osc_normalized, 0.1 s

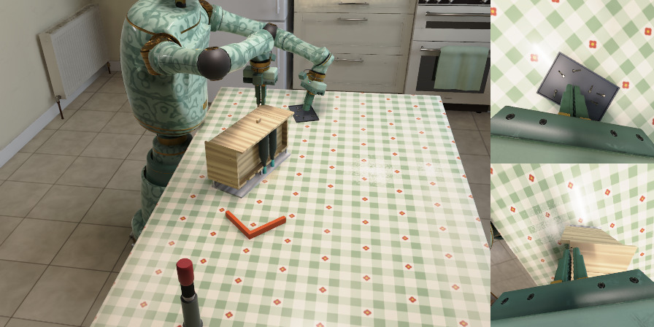R 411 -160 957, 0 0 -100, 100 -9 0, 6. L 546 137 794, -26 -23 -94, -60 80 -3, 2. Base. Camera 699 -1741 1723, -18 82 -54, 98 19 -4

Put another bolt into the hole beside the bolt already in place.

[0.003, -0.001, -0.004, 0.000, 0.000, 0.000, 0.94, -0.008, -0.010, 0.049, -0.116, -0.062, -0.157, 0.99, 0.000, 0.000, 0.000]
